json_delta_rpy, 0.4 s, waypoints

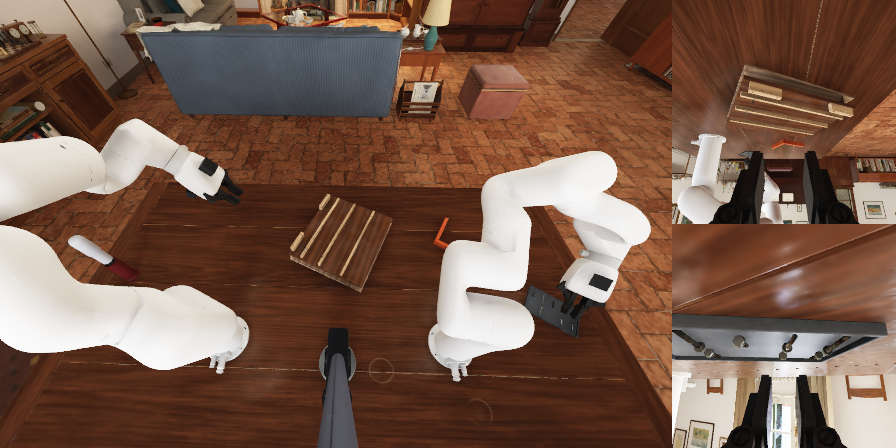R 162 -706 50, -67 36 -65, -47 -88 0, 18. L 414 328 250, 0 -64 -77, 100 0 0, 30. Camera -87 2 799, 59 2 -81, 3 -100 0

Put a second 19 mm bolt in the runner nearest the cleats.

{"right": {"position": {"x": -13.6, "y": 7.7, "z": -15.4}, "rotation": {"roll": 0.0, "pitch": 0.0, "yaw": -0.4}}, "left": {"position": {"x": 0.0, "y": 0.0, "z": 0.1}}}
